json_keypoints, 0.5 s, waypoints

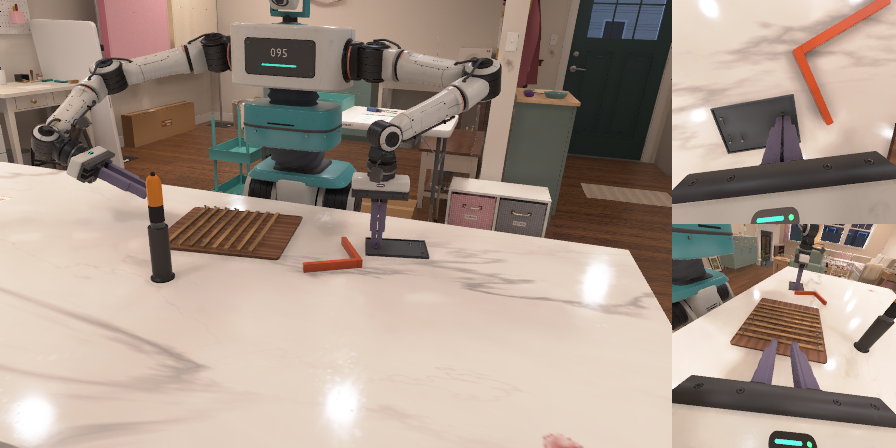R 450 -230 97, -22 87 -44, 97 24 0, 25. L 361 343 16, -3 -1 -100, 22 -98 0, 2. Base. Camera 1454 561 495, -89 -26 -37, -30 95 4
{"right": {"points": [476.3, -335.1, 149.8, 428.7, -235.8, 97.1, 471.9, -225.1, 97.1]}, "left": {"points": [365.4, 343.6, 135.5, 363.5, 332.0, 15.6, 358.8, 353.1, 15.6]}, "base": [0.0, 0.0, 0.000]}

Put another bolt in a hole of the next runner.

{"right": {"points": [476.3, -335.1, 149.7, 428.7, -235.8, 97.0, 471.9, -225.1, 97.0]}, "left": {"points": [365.5, 343.6, 135.5, 364.8, 327.0, 15.6, 357.9, 358.2, 15.6]}}
